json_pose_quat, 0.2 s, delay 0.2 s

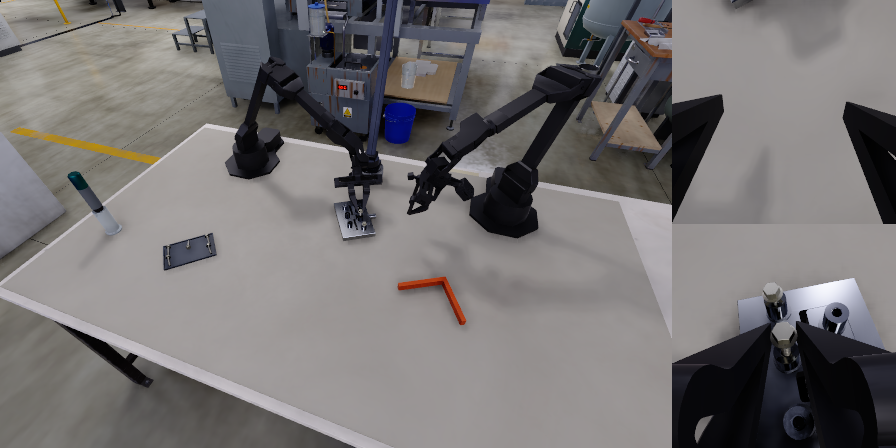R 248 37 59, 72 32 -62, 38 -92 -4, 13. L 238 192 113, 1 -32 -95, -100 0 -1, 66. Camera 967 231 738, -66 -25 -71, -34 94 -2
{"right": {"position": [0.248, 0.037, 0.059], "rotation": [0.102, -0.884, -0.168, -0.425], "gripper": 0.013}, "left": {"position": [0.238, 0.192, 0.113], "rotation": [0.110, 0.699, -0.697, 0.116], "gripper": 0.066}}

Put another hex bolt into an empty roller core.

{"right": {"position": [0.248, 0.039, 0.055], "rotation": [0.104, -0.883, -0.168, -0.426], "gripper": 0.009}, "left": {"rotation": [0.111, 0.699, -0.697, 0.115]}}
